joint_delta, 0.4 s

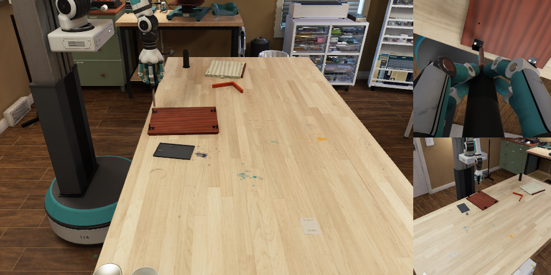R joints 19 24 134 -2 21 106, 407 -122 934, 0 -2 -100, -53 -84 1, 26, tips 0 -19 146, 18 -7 145, 14 16 146, -13 19 146, -20 -6 146. Torso joints 775. Base. Camera 683 -1569 1505, -2 86 -52, 100 2 0

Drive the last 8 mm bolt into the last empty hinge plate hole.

R501508499503494497485t501524485i466513471m476470471r522470474l536512473 B500500500
